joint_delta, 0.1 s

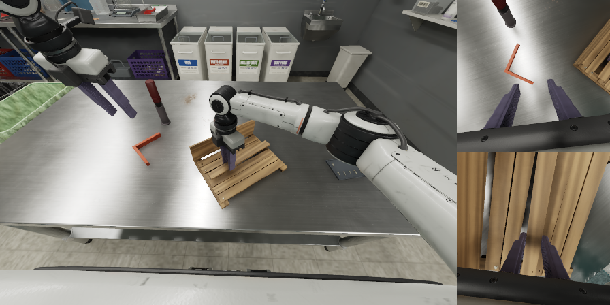R joints 78 2 -87 66 81 -92 116, 484 12 46, -8 -5 -100, -79 -60 9, 30. L joints 99 59 -81 95 91 -96 26, 514 329 255, 20 -4 -98, -17 -98 1, 56. Torso joints 324. Base. Head 2 51. Camera 146 2 528, 63 2 -78, 3 -100 0

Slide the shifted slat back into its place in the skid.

R496512504538480525550494 B500500500 E500500
